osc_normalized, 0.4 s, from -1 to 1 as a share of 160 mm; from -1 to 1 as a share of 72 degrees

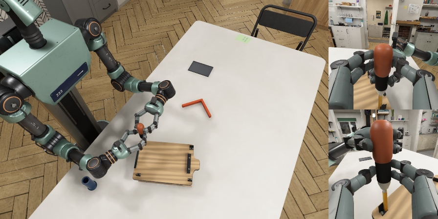R 506 -17 206, 33 95 0, 95 -33 0, 22, tips 0 -20 144, 12 20 146, -12 20 146. L 508 -6 253, 1 -100 -4, -100 -1 1, 27, tips 0 22 145, 12 -23 146, -12 -23 146. Base. Camera 869 -334 1088, -32 46 -83, 86 51 -5

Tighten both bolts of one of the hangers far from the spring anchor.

[0.002, 0.001, 0.001, 0.000, 0.000, 0.021, 0.88, 0.000, -0.121, 0.075, 0.000, 0.104, 0.055, 0.000, 0.104, 0.056, 0.003, 0.000, 0.004, 0.000, 0.001, 0.013, 0.80, 0.000, 0.000, 0.000, 0.000, 0.000, 0.000, 0.000, 0.000, 0.000, 0.000, 0.000, 0.000]
